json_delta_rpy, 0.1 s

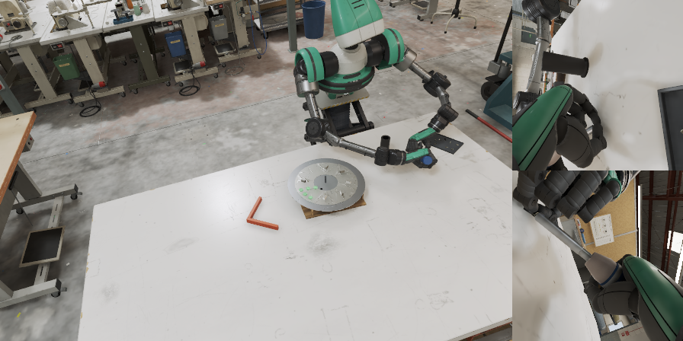R 689 92 46, 62 53 -58, -18 82 55, 0, tips 36 64 103, 20 36 70, 5 35 70, -9 31 66, -21 30 64. L 554 106 0, 47 -24 -85, 46 89 0, 0, tips 18 -39 106, 19 -52 107, 7 -45 63, -10 -43 56, -22 -42 51. Base. Camera 1562 -770 1064, -75 12 -66, 26 96 -13

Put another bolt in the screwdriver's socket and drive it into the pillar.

{"right": {"position": {"x": -0.8, "y": 0.7, "z": -1.0}}}
